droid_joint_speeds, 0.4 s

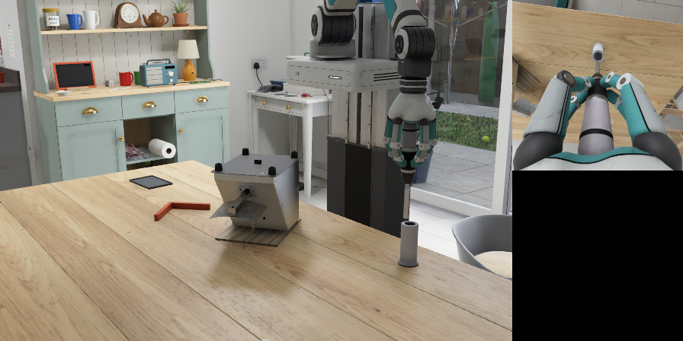R joints -66 48 83 -1 49 24, 322 565 255, 1 -1 -100, 74 67 0, 25, tips 0 -21 146, 19 -6 147, 12 16 146, -12 16 147, -20 -7 147. Torso joints 835. Base. Camera 1339 1481 571, -54 -81 -24, -83 56 -2

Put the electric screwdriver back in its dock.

[-0.03, 0.08, 0.05, 0.04, -0.13, 0.01, 0.94, 0.000, 0.000, 0.000, 0.000, 0.000, 0.000, 0.000, 0.000, 0.000, 0.000, 0.000, 0.000, 0.000, 0.000, 0.000, 0.000, 0.000, 0.000, 0.000]
